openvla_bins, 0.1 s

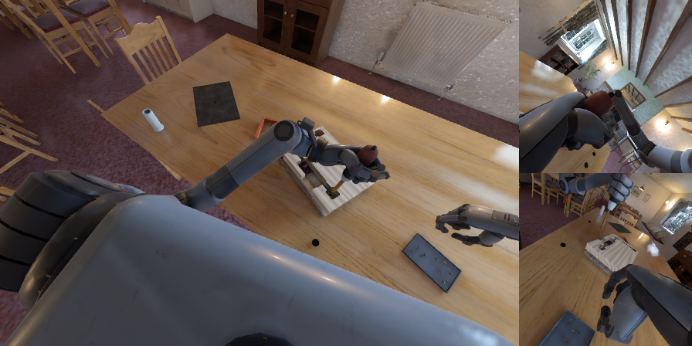R 524 167 493, -9 57 82, -68 -63 37, 3, tips 17 32 107, 25 60 109, 6 44 75, -13 40 67. L 246 28 367, 33 82 -47, -94 31 -13, 0, tips 38 -58 105, 24 -36 71, 6 -35 70, -12 -32 66. Base. Head 21 62. Camera 648, 0 -47 -88

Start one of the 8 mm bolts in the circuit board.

137 142 136 126 120 116 7 128 128 128 128 128 128 128 128 128 128 128 128 142 137 123 128 133 137 0 128 128 128 128 128 129 128 128 128 128 128 128 128 128 128 128 128
